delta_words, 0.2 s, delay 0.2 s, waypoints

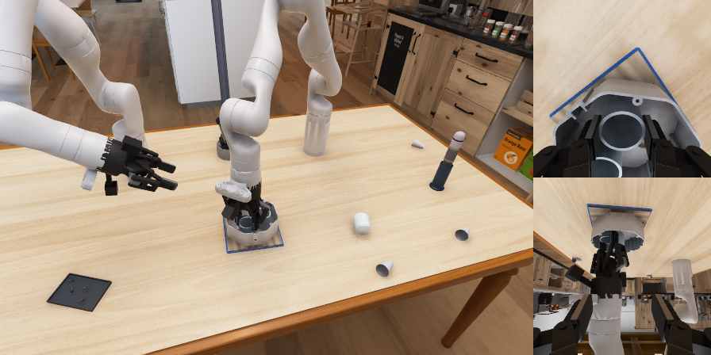R -223 453 592, 80 56 23, -28 0 96, 62. L -39 614 606, 0 100 0, -90 0 44, 43. Camera 1438, 1 61 79, 100 -2 0

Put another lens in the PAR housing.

R right 0 tipaway 0 L down 2 tipaway 0 open 10
